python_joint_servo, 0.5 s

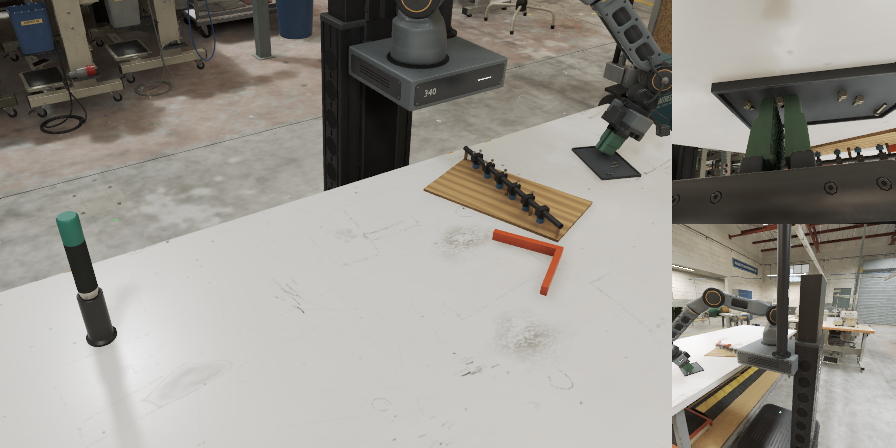R joints -38 68 70 -17 67 154, 471 261 23, -13 -45 -88, 96 -27 -1, 6. Torso joints 525. Base. Camera 1317 -970 732, -71 41 -57, 50 86 -1
arm.servo_j([-0.672, 1.188, 1.214, -0.305, 1.166, 2.695])
arm.gripper.move(0.006)
torso.move(0.525)
base.move(0.000, 0.000, 0.000)

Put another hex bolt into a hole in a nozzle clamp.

arm.servo_j([-0.672, 1.147, 1.237, -0.303, 1.183, 2.690])
arm.gripper.move(0.000)
